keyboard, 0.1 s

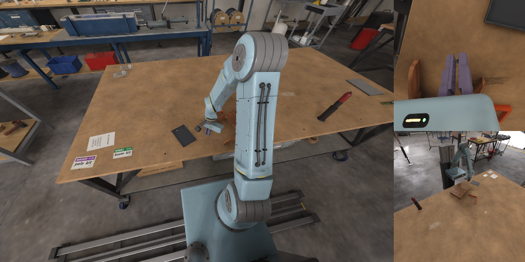R 58 609 451, -11 98 -17, -85 -1 52, 6. Base. Camera 675, 0 79 61, 100 0 0

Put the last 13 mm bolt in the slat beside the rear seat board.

> d21 r4 w2 k2 e6 j2 x6
